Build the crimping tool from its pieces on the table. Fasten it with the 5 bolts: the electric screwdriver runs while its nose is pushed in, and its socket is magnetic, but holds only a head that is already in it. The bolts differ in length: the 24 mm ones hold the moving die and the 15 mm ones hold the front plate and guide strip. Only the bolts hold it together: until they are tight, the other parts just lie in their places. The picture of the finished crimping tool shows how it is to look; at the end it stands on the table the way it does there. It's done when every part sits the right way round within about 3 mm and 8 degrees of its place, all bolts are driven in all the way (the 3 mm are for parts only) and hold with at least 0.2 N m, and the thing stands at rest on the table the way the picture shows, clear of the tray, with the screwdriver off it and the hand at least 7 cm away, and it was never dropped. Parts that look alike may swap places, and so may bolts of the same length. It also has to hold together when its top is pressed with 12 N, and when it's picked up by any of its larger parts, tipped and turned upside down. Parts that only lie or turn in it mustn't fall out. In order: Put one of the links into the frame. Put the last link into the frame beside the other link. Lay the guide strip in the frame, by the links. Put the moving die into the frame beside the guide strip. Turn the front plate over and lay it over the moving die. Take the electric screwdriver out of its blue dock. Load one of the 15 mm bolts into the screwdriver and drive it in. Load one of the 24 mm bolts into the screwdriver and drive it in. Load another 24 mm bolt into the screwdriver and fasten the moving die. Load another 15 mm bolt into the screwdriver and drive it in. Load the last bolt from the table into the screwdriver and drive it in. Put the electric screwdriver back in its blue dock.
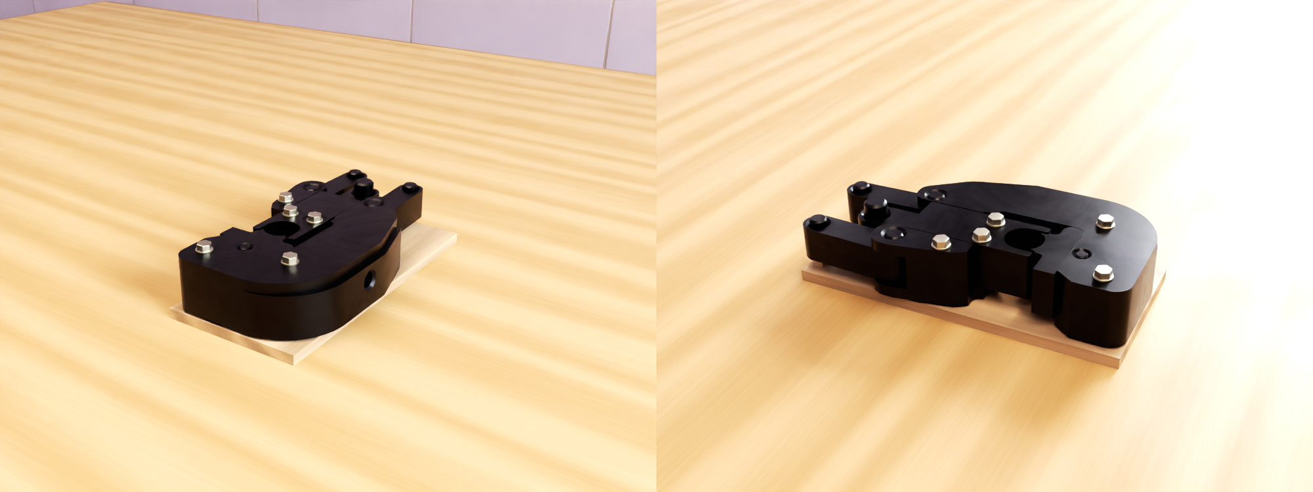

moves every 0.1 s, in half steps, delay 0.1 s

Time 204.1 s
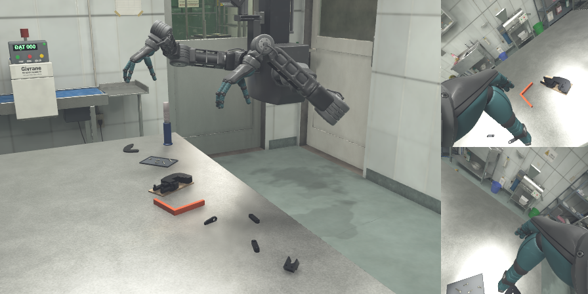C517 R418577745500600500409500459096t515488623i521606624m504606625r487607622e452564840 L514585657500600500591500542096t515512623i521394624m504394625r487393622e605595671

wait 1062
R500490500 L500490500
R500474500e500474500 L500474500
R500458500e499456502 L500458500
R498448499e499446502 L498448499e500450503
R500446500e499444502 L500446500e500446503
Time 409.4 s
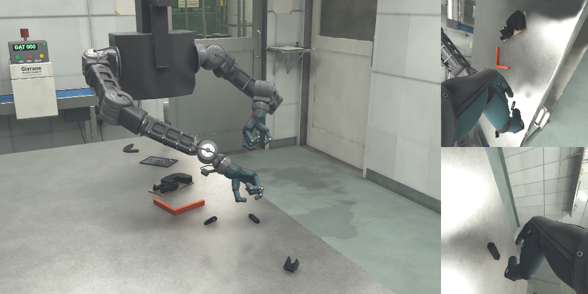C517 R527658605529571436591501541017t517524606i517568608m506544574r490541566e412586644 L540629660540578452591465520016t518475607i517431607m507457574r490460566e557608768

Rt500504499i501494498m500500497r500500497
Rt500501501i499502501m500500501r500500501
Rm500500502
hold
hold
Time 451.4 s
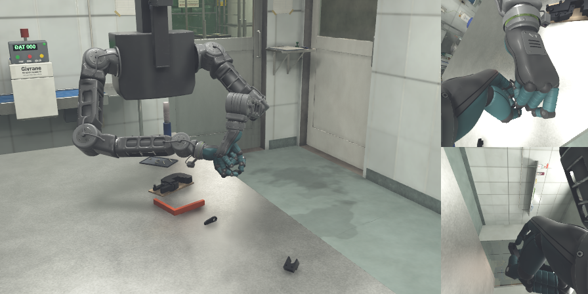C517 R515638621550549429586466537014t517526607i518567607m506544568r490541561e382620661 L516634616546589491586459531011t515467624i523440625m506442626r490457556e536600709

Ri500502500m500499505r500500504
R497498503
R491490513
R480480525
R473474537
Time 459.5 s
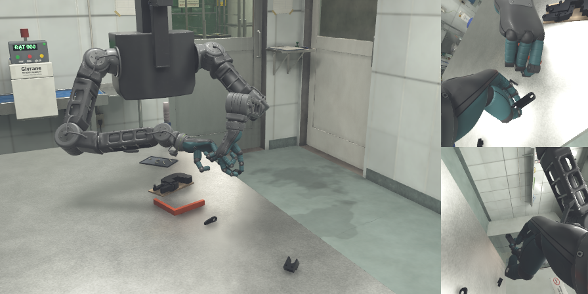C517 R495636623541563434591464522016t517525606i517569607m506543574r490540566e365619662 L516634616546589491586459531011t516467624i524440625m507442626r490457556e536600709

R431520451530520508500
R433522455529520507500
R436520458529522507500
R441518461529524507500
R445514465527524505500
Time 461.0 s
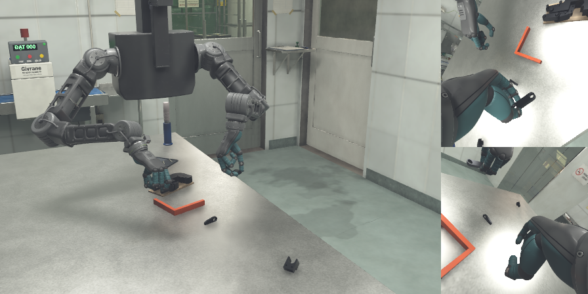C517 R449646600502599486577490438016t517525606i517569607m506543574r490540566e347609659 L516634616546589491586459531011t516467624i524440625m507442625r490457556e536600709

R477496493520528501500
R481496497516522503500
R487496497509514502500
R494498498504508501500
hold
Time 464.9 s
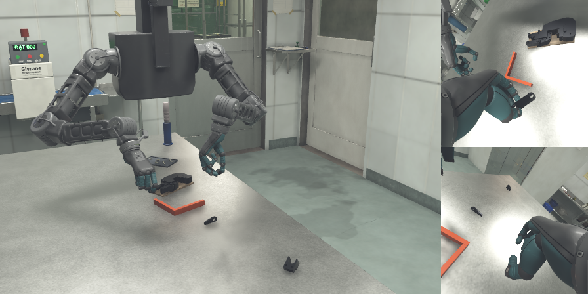C517 R441645598499600500563500422016t517525606i517569607m506543574r490540566e347608659 L497639628535593488594466506011t516467624i524440625m507442625r490457556e534605712

R481502491 L417520547512532513500
R480500493 L417518547512532513500e488508495
R481500491 L418518545512530513500e492502493
R481498491 L421518545511530512500e494496492
R482500493 L420520549511530515500e488498492
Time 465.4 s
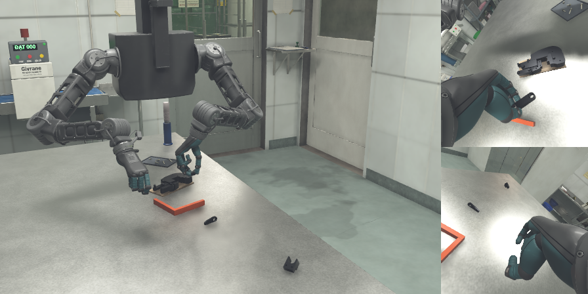C517 R436645596499600500563500422016t517525606i517569607m506543574r490540566e343607660 L475644641520598491594478475011t516467624i524440625m507442625r490457556e529609712

R484502494 L418520551511530515500e481504491
R484502494 L417520552512532513500m499507497e479502487
R486500495 L417520552512532513500
R488500495 L418522548511530512500
R491500495 L424530545511526512500
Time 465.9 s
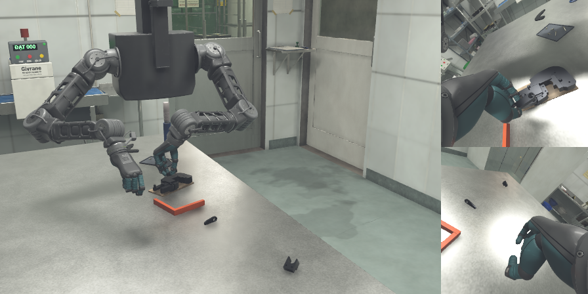C517 R432645594499600500563500422016t517525606i517569607m506543574r490540566e340605661 L451650655506600497584494446011t516467624i524440625m506442625r490457556e524610709

R493500496 L437534535509522511500
R495500496 L467536519505514507500
R497500497 L491532508
L500518503
hold
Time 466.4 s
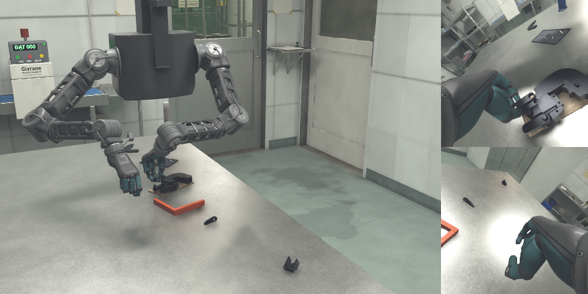C517 R430646593499600500563501422016t517525606i517569607m506543574r490540566e339605661 L440658662500600502576502435011t516467624i524440625m506442625r490457556e515614709

hold
hold
L501500498
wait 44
Lt500486495
hold
hold
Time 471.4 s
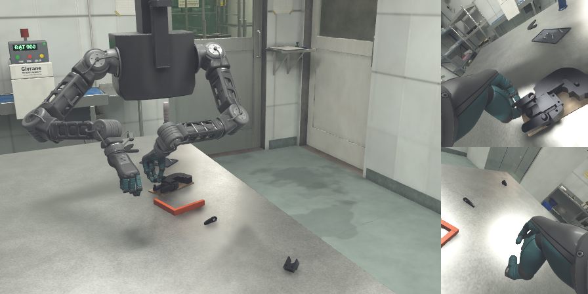C517 R430646593499600500563500422016t517525606i517569607m506543574r490540566e339605661 L440659662500600502576502435011t516467624i524440625m506442625r490457556e515614709

hold
Lt501486496
hold
hold
hold
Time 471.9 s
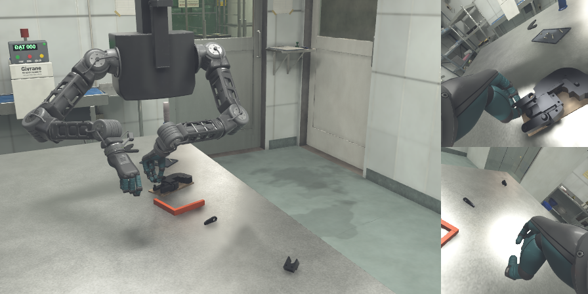C517 R430646593499600500563500422016t517525606i517569607m506543574r490540566e339605661 L440659662500600502576502435011t515467624i524440625m506442625r490457556e515614709

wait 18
Lm500506497
hold
hold
Lm500507497
hold
hold
hold
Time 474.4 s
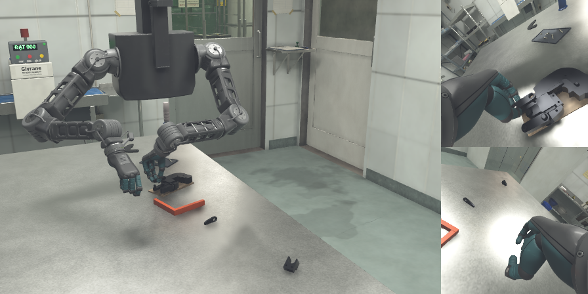C517 R430646593499600500563500422016t517525606i517569607m506543574r490540566e339605661 L440659662500600502576502435011t515467624i524440625m507441625r490457556e515614709

hold
hold
hold
hold
Lt502486495
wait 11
L499500502496500499500
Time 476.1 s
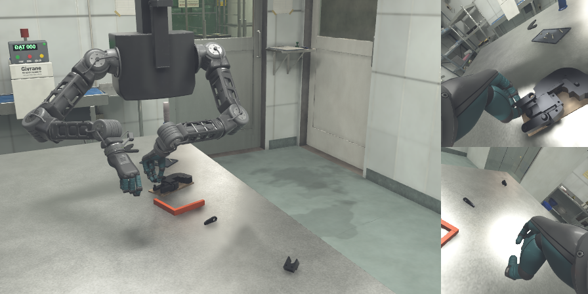C517 R430646593499600500563500422016t517525606i517569607m506543574r490540566e339605661 L440659662500600502576502435011t516466624i524440625m507441625r490457556e515614709

L498500506484498497500
L496500510476494495500
L497500513473494495500
R500500500 L495500512474494493500
L495502506478496492500
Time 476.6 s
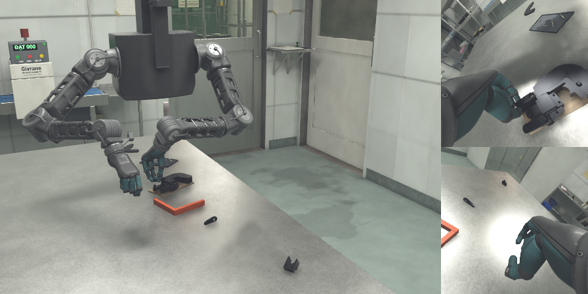C517 R430646593499600500563500422016t517525606i517569607m506543574r490540566e339605661 L440659663504599484578487439011t516466624i524440625m507441625r490457556e519615712

L496502505484498491500
hold
L500502500
L500502497501504498500
L498500499501506498500
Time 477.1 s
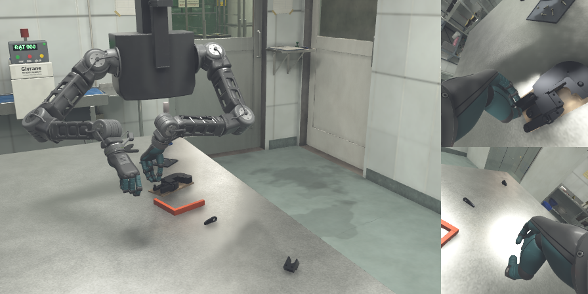C517 R430646593499600500563500422016t517525606i517569607m506543574r490540566e339605661 L440659664509596474578477442011t516466624i524440625m507441625r490457556e521616714

L498500499500506500500
L501500498502506501500
L503500497502508504500
L503500497506506508500
L504500498511504515500t500487496
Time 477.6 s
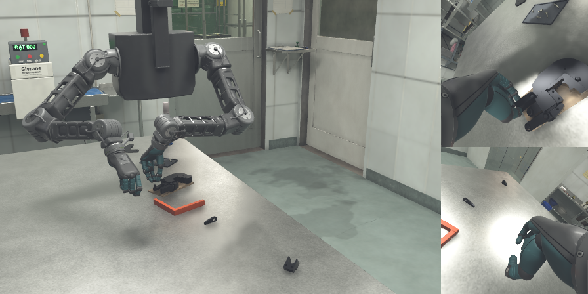C517 R430646593499600500563500422016t517525606i517569607m506543574r490540566e339605661 L440659663505597475574480436011t516466624i524440625m507441625r490457556e521615713

L505502497511502520500
L505502497514500520500
L504502498515500516500
L501506498512502508500
L500508497508502499500
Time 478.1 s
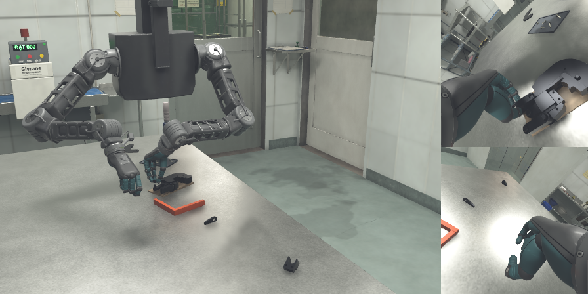C517 R430646593499600500563500422016t517525606i517569607m506543574r490540566e339605661 L440660663489599489575500434011t516467624i524440625m507441625r490457556e520617715

L498506499510500495500
L498502499508500494500
L498502499504500495500
L500502500503500497500
L500502500503500497500
